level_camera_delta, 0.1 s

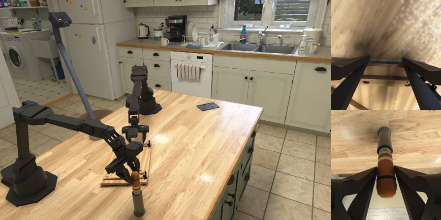R -144 615 683, 41 88 -26, 53 0 85, 31. L -197 759 1141, 0 100 -2, 100 0 -1, 60. Camera 784, -2 44 90, 100 5 0

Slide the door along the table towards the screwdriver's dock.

R500500500500500500495 L498500491500500500499
